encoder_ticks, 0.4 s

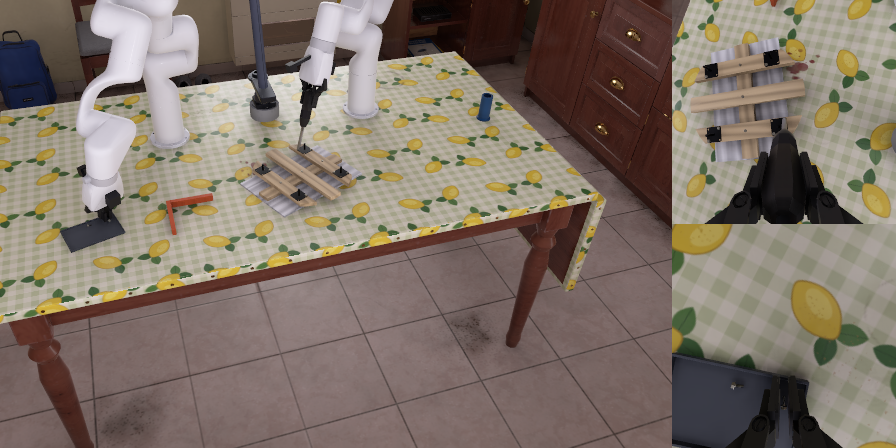R joints 10 23 -36 129 0 42 127, 425 -551 791, -25 -13 -96, -47 88 0, 8. L joints 43 -55 14 174 19 36 -32, 240 90 943, 26 -33 -91, -94 -31 -15, 31. Camera 1942 -414 1961, -72 25 -65, 31 95 3
2162,2304,1638,3518,2048,2530,3491,8,2537,1419,2210,4029,2259,2463,1680,31

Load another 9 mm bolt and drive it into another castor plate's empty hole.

2161,2307,1640,3518,2050,2525,3491,9,2523,1379,2197,3984,2239,2546,1684,0
